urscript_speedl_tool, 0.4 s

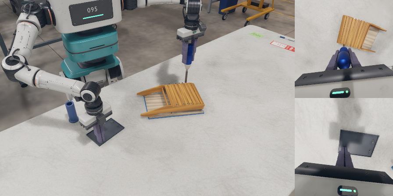R -206 794 688, 2 100 -2, 68 0 73, 2. L 200 600 1036, 1 100 -1, -84 1 -54, 37. Base. Camera 809, 0 63 77, 100 0 0

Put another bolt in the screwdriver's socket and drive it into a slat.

speedl(in_tool([0.000, 0.000, 0.000, 0.00, 0.00, 0.00]), a=5) # right
rq_move(255) # right
speedl(in_tool([0.005, -0.004, 0.001, 0.00, 0.00, 0.00]), a=5) # left
rq_move(201) # left
set_base([0.000, 0.000, 0.000])
